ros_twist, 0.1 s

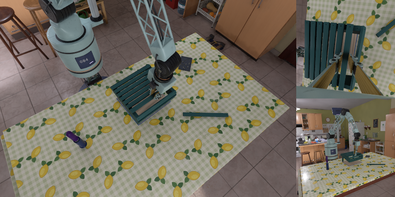R 674 217 198, -19 -2 -98, 98 6 -19, 25. Base. Camera 1074 -116 1050, -40 29 -87, 58 82 0

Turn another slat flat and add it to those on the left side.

twist: {linear: {x: -0.003, y: 0.003, z: -0.011}, angular: {x: 0.00, y: 0.00, z: 0.00}}
gripper: {position: 0.001}
cmd_vel: {linear: {x: 0.000, y: 0.000}, angular: {z: 0.00}}
